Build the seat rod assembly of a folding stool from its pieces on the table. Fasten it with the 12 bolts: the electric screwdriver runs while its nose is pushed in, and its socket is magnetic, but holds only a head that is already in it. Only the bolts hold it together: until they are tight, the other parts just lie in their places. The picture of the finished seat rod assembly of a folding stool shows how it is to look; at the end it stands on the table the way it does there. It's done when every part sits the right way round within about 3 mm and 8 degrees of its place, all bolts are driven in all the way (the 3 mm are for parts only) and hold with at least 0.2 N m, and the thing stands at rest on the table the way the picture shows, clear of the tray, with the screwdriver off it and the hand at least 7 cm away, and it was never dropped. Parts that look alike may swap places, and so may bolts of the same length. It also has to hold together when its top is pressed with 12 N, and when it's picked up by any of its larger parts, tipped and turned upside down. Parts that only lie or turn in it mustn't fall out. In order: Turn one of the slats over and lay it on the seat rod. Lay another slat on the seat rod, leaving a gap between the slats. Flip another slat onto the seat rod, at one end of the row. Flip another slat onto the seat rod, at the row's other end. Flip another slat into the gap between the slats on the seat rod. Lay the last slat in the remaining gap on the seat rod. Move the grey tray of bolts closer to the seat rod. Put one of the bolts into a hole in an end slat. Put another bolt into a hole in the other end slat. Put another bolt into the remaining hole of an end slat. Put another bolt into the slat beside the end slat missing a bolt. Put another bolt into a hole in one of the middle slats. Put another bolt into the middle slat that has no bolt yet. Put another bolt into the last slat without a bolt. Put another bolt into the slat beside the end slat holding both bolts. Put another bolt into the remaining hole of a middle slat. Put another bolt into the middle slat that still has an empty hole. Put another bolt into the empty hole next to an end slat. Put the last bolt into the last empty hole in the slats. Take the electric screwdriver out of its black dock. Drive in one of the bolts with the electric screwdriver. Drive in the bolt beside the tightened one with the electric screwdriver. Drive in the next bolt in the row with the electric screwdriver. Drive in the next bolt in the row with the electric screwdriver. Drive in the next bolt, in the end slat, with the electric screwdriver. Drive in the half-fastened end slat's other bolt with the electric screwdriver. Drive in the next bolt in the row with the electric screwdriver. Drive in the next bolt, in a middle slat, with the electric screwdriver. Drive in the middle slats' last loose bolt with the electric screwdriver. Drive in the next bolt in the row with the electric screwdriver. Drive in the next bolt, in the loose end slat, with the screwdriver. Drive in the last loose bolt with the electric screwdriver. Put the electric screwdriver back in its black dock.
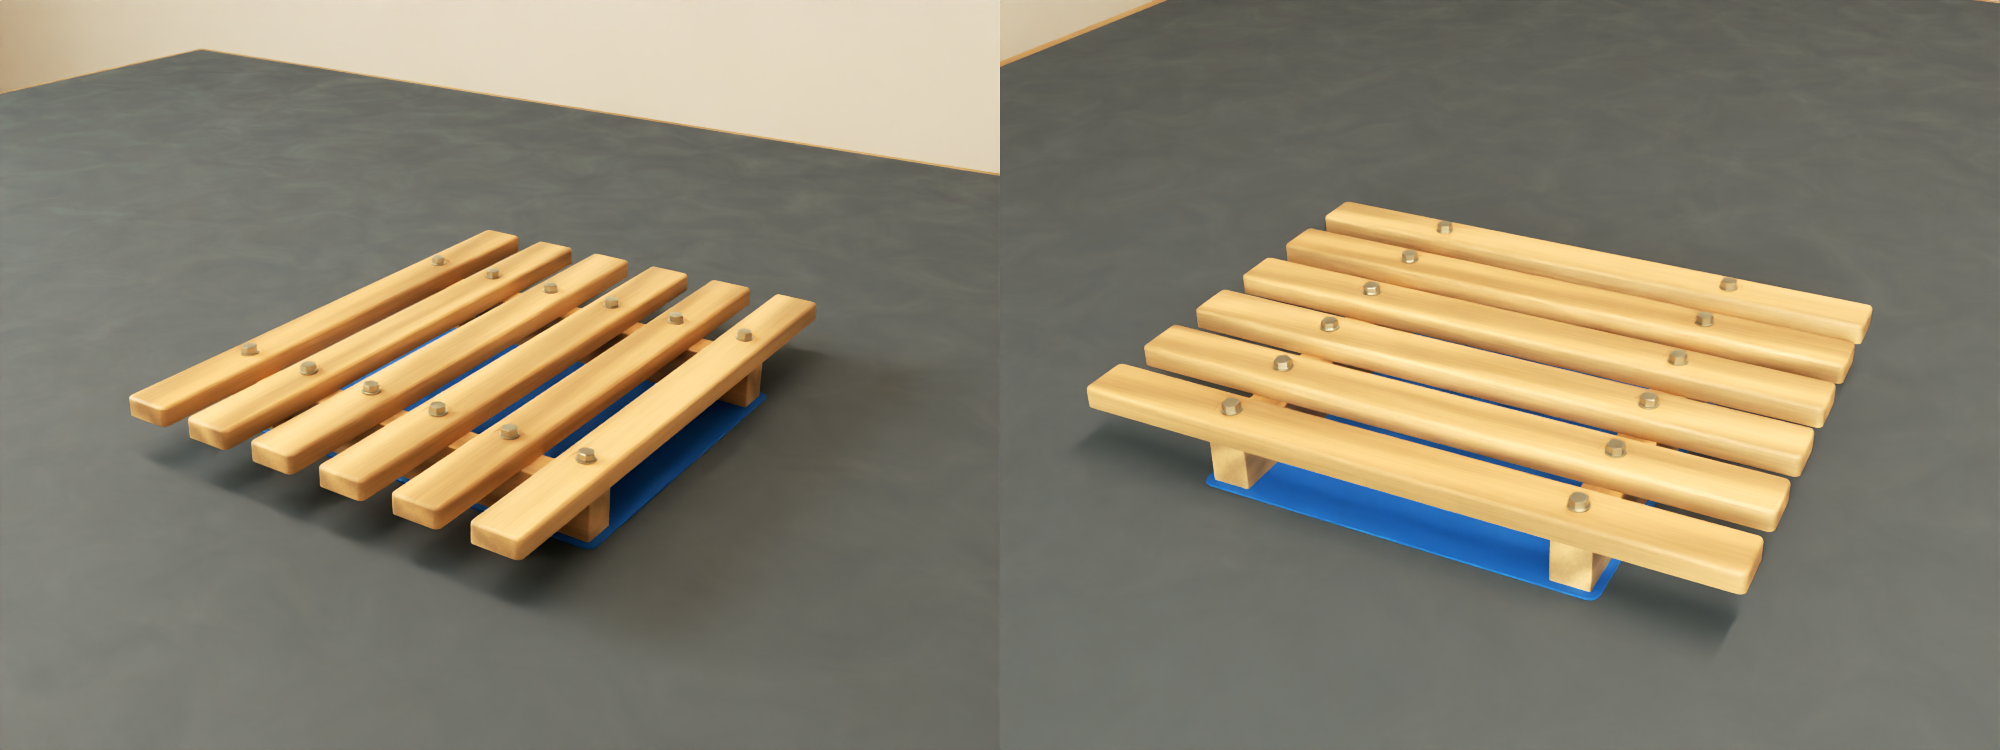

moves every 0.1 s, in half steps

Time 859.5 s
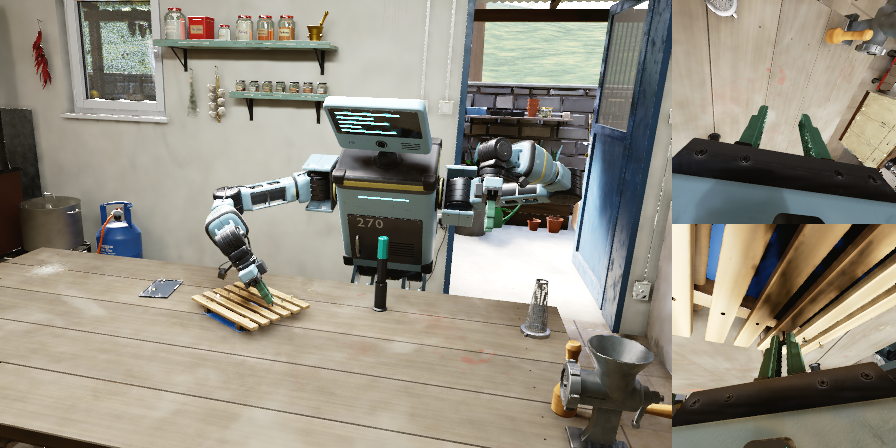C515 R456662612553585500496502600008e411605686 L605596587490591459478458412044e676574638

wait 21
R500502500
hold
R498500500
hold
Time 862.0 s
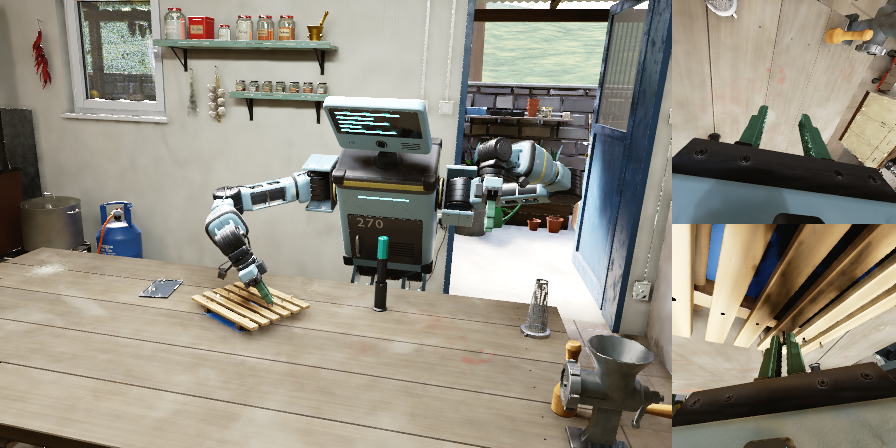C515 R456662612552585501496502600008e411605686 L605596587490591459478458412044e676574638

R498502500
hold
R500502500
R500502500
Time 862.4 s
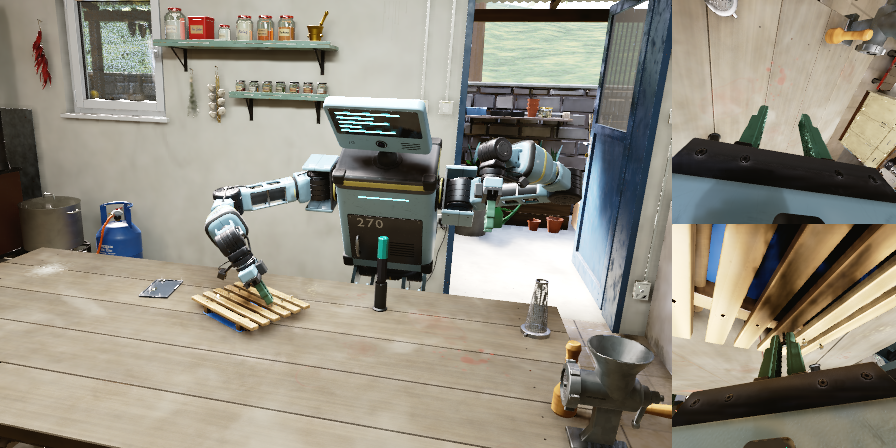C515 R456663612552585500496502600008e411605686 L605596587490591459478458412044e676574638

hold
hold
hold
hold
